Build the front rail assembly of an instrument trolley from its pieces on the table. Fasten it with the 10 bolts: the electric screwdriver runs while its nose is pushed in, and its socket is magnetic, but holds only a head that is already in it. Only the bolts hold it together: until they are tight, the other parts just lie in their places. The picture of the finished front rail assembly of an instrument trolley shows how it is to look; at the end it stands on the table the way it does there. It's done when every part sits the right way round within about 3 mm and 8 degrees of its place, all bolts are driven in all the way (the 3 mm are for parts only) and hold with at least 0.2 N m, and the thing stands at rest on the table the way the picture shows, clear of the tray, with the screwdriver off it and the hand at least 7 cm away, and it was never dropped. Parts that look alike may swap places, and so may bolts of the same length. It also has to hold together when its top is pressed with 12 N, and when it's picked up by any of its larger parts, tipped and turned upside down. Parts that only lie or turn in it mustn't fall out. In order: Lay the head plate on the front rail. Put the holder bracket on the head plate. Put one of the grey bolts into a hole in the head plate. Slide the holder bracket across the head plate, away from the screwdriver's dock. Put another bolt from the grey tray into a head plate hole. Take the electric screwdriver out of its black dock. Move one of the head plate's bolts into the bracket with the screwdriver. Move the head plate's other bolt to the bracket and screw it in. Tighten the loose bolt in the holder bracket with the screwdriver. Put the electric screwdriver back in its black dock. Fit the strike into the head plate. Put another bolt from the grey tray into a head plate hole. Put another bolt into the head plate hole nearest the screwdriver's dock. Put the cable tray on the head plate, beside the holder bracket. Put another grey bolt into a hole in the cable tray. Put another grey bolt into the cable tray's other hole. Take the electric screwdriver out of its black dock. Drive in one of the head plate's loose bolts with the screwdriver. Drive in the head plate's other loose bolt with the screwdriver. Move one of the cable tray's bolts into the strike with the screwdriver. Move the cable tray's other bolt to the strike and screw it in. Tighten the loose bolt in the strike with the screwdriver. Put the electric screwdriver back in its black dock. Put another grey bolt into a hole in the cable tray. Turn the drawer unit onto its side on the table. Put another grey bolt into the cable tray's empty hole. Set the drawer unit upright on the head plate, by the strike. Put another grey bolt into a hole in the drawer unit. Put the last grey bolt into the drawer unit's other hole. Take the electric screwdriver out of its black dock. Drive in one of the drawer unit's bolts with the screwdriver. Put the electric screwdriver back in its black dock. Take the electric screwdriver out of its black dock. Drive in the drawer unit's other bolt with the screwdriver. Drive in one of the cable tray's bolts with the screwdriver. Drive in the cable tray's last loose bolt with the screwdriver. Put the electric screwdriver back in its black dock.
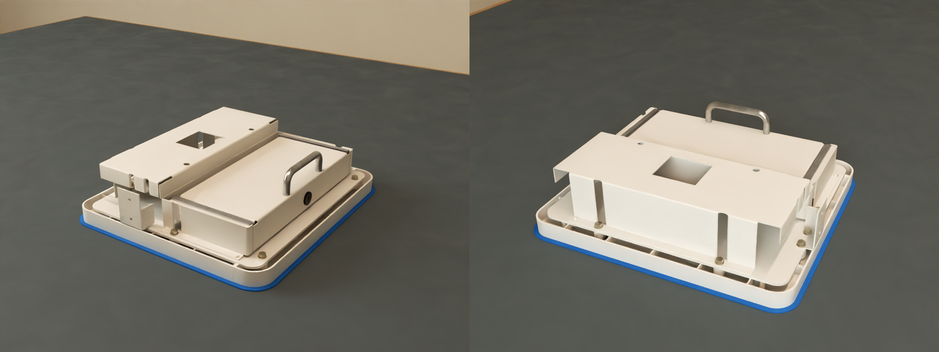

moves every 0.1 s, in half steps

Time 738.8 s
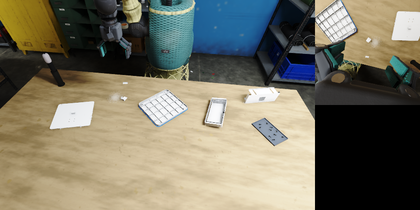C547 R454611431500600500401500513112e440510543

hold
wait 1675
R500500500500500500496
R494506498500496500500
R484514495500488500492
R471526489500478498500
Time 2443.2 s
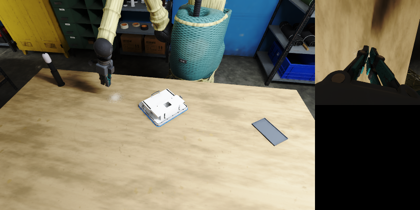C547 R430660439482598507529499596006e473529524

R557506479498434492500
R561504479498434492500e477500523
R561504481498434492500
R561504483500434492500e471506519
R561504485502434492500
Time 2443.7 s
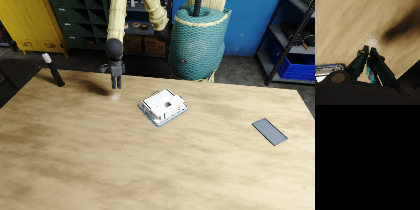C547 R446661433488599497467499594006e468529529

R563502485502432492500e470510509
R563502487504432492500
R565502487504432494500e470514501
R565502489504432494500e474516497
R566500491506432494500e476516493
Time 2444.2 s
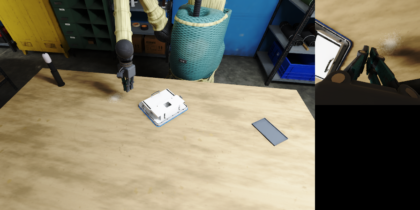C547 R464661430496600496416499555006e460532530

R564498491506432496500e478516489
R564498493506430496500e483514485
R564500495508430496500e489514481
R566498497508430498500e495512478
R566496497508430498500e501510476
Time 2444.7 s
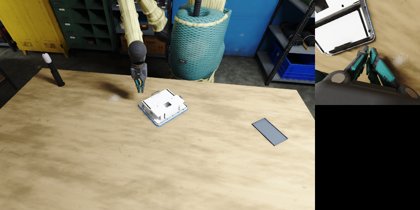C547 R482661428499600501400499491006e458536525

R566496499508430500500e507506474
R564498501506432502500e513504475
R564496503506432502500e517502477
R564494505506432502500e521500477
R562496505506432504500e523498479
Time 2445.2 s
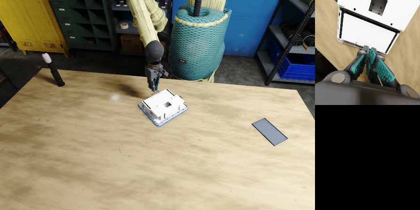C547 R499660429494600506427499432006e462536519

R560496505506434504500e527496479
R560494507504436504500e529494483
R558494509504438504500e529492489
R556494511502440506500
R552494508502442506500e526492495
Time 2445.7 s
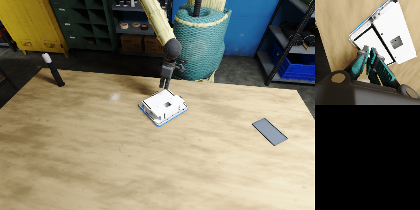C547 R515658431486599503478500402006e470534515

R550494510502444504500e528490497
R547494512502448504500
R545494512500450504500e520490501
R540496510498454504500
R540494510498458504500e516492505
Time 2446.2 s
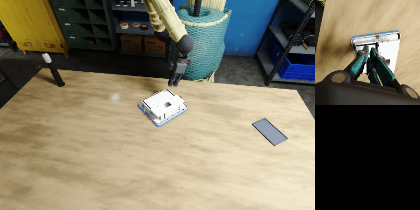C547 R527657435482598495525500403006e476532515

R534496510500460504500e516494505
R530496509500464502500
R528496509500470502500e508494506
R524496507498474502500
R520496507498478502500
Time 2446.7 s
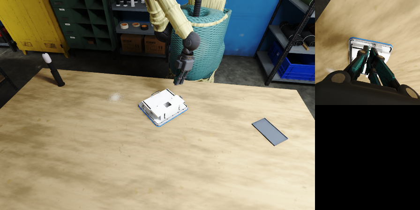C547 R535656437481598488553500415006e479530516

R514498507500484500500e502496504
R510498504500488500500
R508498502500492500500
R504500500500496500500
hold
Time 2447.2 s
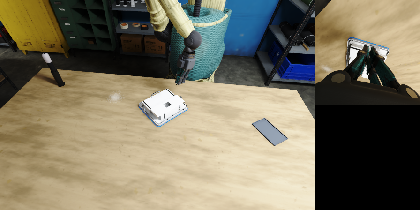C547 R537656438482598487560500420006e480530517

hold
hold
hold
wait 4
R502512500
R504528498
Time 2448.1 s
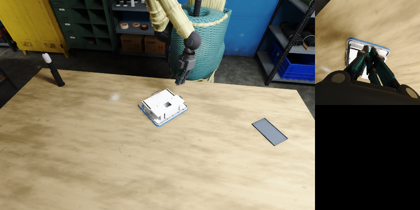C547 R537657438482598487560500420006e480530516

R502548498500498500500
R500564500
R500570500
R502566502
R502550502
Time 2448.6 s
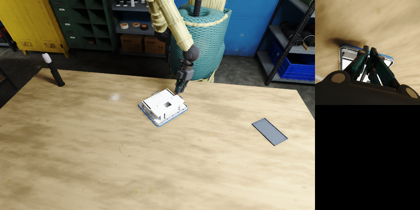C547 R537674438482598487561501420006e487533507

R500536504
R500520504
hold
hold
hold
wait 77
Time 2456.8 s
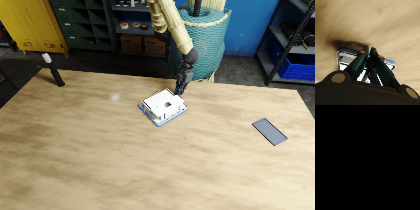C547 R537678438482598487561500420006e489534504

R496502498502500498500
R492506496504500494500
R490508496504500494500
R494506498504500496500
R500504498
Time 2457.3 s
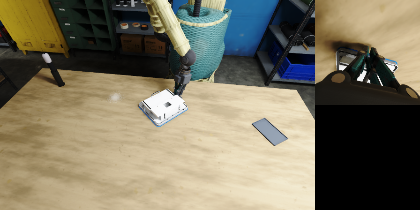C547 R536679438486598490561501421006e483536502

R500502498
hold
R500502500
hold
hold
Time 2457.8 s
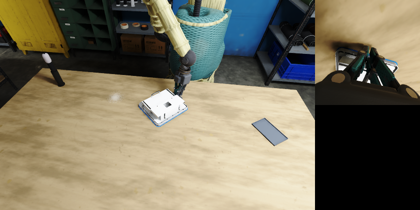C547 R536680438486598490561501421006e484537502

hold
hold
hold
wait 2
R500500500
R502498498498500502500
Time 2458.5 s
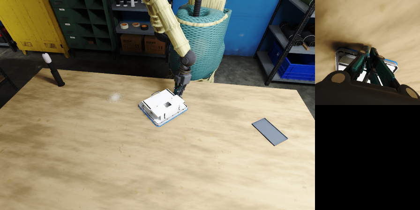C547 R536680437486598490561501421006e484537502

R504496496
R504496498498500502500
R502502498
hold
hold
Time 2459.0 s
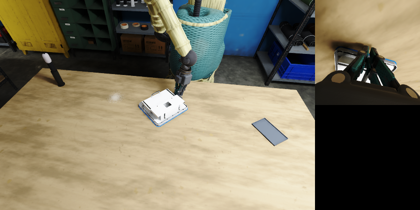C547 R536679437484598489561500420006e486536502

R500502498
R498502498
hold
hold
R500502500
hold
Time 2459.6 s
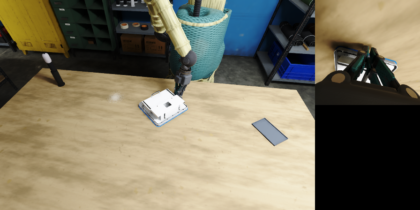C547 R536680437484598488561500420006e486536502

hold
hold
hold
R502502502
hold
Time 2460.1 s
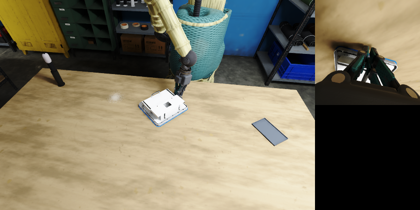C547 R536680437484598488561500420006e486536502

hold
hold
hold
hold
hold
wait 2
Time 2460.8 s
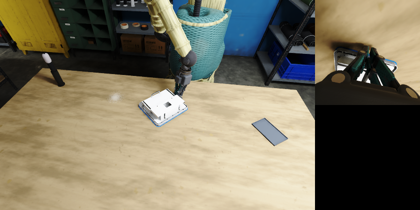C547 R536680437484598489561500420006e486536501

hold
hold
hold
hold
hold
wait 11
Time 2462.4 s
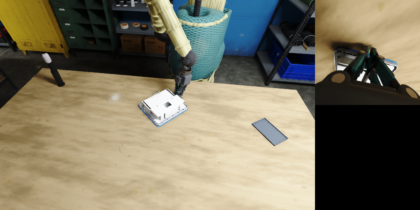C547 R536680437484598489561500420006e486536501

hold
hold
R500500498
R500502498502500498500
hold
R498502500502500498500
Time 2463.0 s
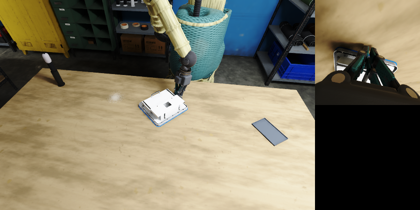C547 R536680437485598490560501420006e485537501

R498502498500500498500
R498502498500500498500
hold
hold
R500502498500500500500
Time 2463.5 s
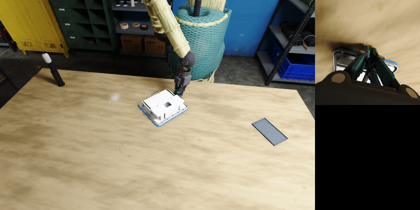C547 R536681437487599490560500420006e483538500

hold
hold
hold
hold
hold
hold
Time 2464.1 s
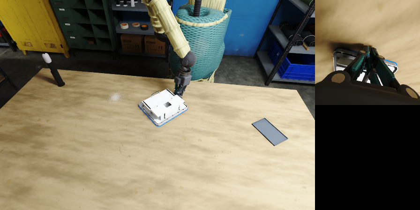C547 R536681437487599491560501420006e483538500

hold
hold
hold
hold
hold
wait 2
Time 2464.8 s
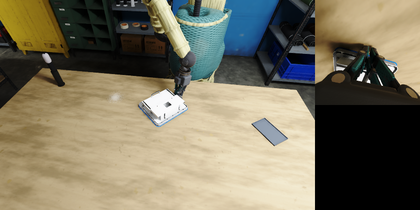C547 R536681437487599491560501420006e483538500

hold
hold
hold
hold
hold
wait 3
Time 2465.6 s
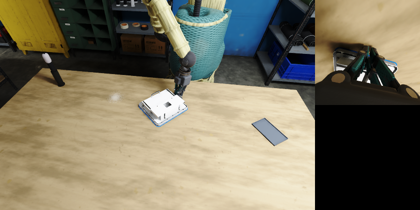C547 R536681437487599491560501420006e483538500

hold
hold
hold
hold
hold
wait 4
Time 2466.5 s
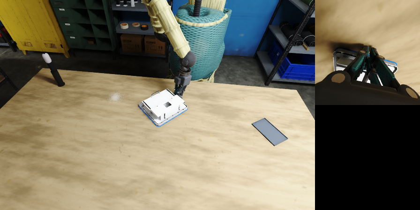C547 R536681437487599491560501420006e483538500

hold
hold
hold
hold
hold
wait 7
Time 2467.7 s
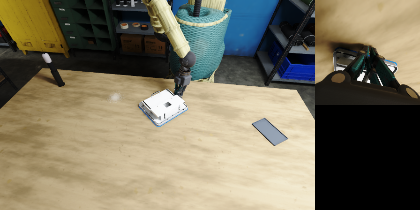C547 R536681437487599491560501420006e483538500

hold
hold
hold
R500500500
R500500500498500502500e502500500
hold
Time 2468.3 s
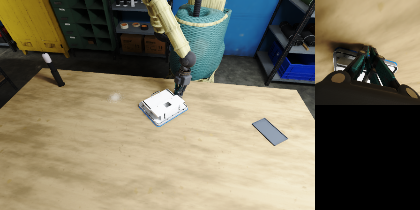C547 R536681437486598490560500420006e483538500

hold
hold
hold
hold
hold
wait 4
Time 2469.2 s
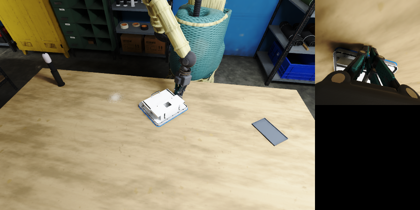C547 R536681437486598490560500420006e483538500

hold
hold
hold
hold
hold
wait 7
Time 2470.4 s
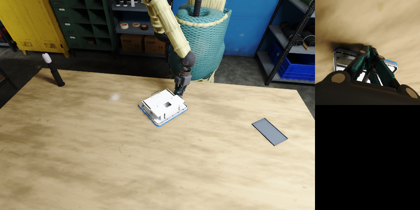C547 R536681437486598490560500420006e483538500

hold
hold
hold
hold
hold
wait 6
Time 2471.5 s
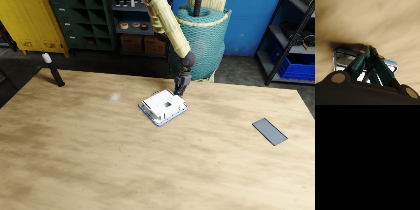C547 R536681437486598490560500420006e483538500

hold
hold
hold
hold
hold
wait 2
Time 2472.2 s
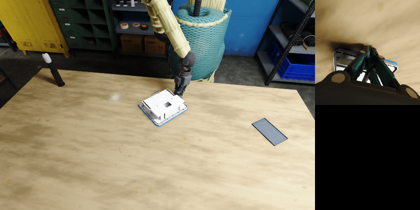C547 R536681437486598490560500420006e483538500

hold
hold
hold
hold
hold
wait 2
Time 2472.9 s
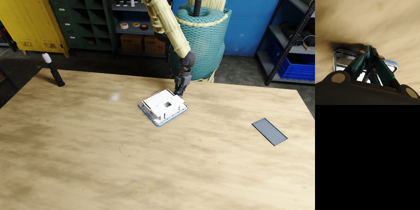C547 R536681437486598490560500420006e483538500

hold
R500502500
hold
hold
hold
hold
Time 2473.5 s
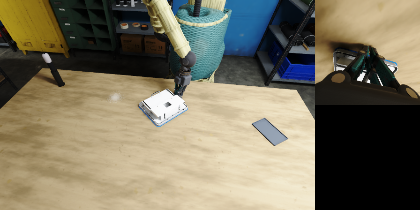C547 R536681437486598490560500420006e484538500

hold
hold
hold
hold
hold
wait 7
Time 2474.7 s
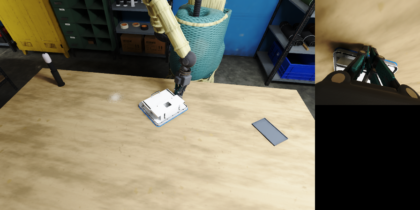C547 R536681437486598490560500420006e484538500

hold
hold
hold
hold
hold
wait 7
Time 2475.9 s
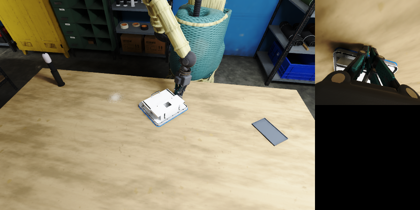C547 R536681437486598490560500420006e484538500

hold
hold
hold
hold
hold
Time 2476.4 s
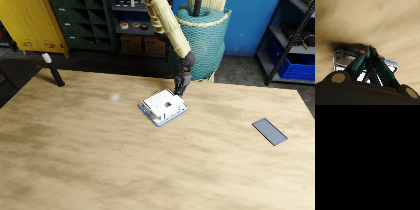C547 R536681437486598490560500420006e484538500

hold
hold
hold
hold
hold
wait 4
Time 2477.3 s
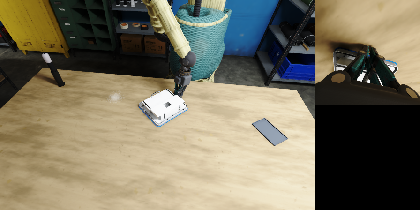C547 R536681437486598490560500420006e484538500

hold
hold
hold
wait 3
R500502500500500500514
R500502500500500500505
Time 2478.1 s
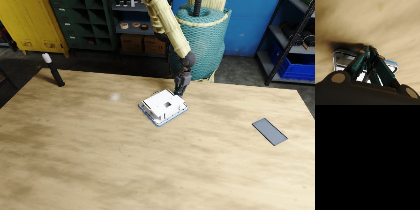C547 R536681437486598490560500420015e484538500

hold
hold
hold
hold
hold
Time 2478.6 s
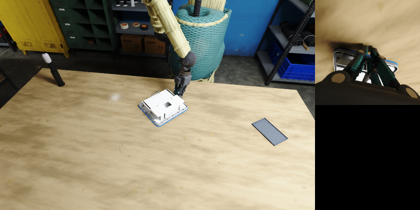C547 R536681437486598490560500420011e484538500

hold
hold
hold
hold
hold
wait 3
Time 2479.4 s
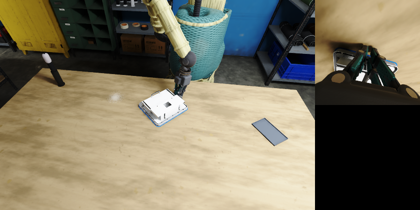C547 R536681437486598490560500420011e484538500

hold
hold
hold
hold
hold
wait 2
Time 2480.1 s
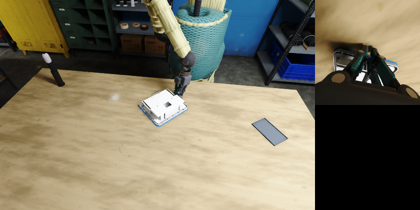C547 R536681437486598490560500420011e484538500

hold
hold
hold
hold
hold
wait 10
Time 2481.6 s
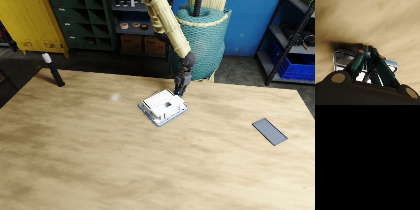C547 R536681437486598490560500420011e484538500

hold
hold
hold
hold
hold
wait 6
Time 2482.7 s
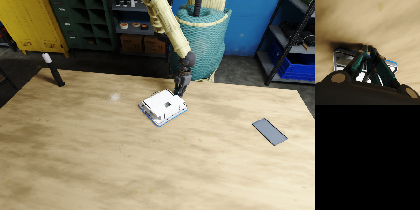C547 R536681437486598490560500420011e484538500

hold
hold
hold
hold
hold
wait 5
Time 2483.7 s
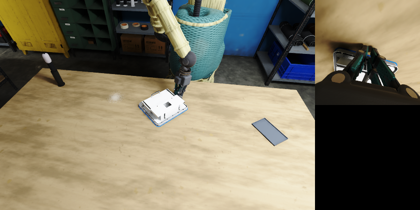C547 R536681437486598490560500420011e484538500

hold
hold
hold
hold
hold
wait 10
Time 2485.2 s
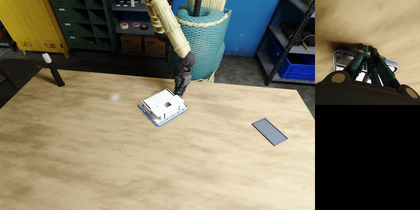C547 R536681437486598490560500420011e484538500

hold
R500498498
R500490500
R500476502
R500458504
R492450504498506500505
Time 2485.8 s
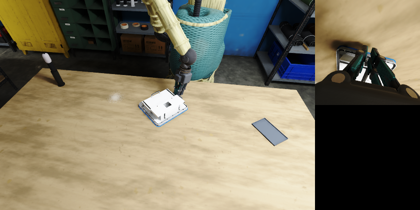C547 R536676437486598490560500420011e482536504

R468458506496520500500
R446472507496532498500
R436478507496536496500
R434478507496536498500
R436478509496536498500
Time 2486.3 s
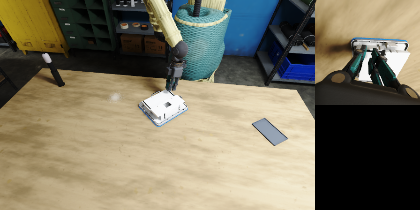C547 R522667439485598490537496407016e476531516

R436480509496536498503
R435484511496536500500e486488541
R437484513496538500500
R437482513496536500500
R435480513496536500504
